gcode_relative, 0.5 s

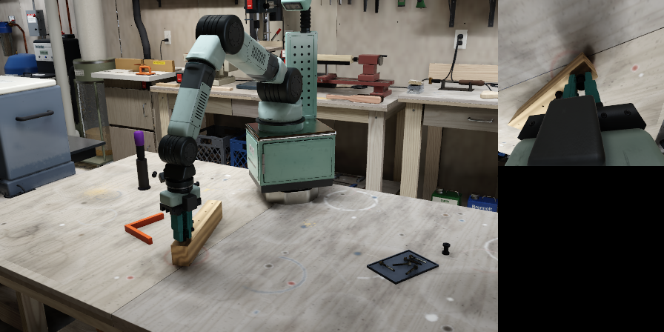R 378 -396 77, 1 -3 -100, 57 -82 3, 17. Camera 1541 -449 627, -93 19 -31, 21 98 -3

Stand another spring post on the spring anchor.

G91 G1 X-0.3 Y0.3 Z-3.7 A0.0 B0.0 C0.0 S34.2
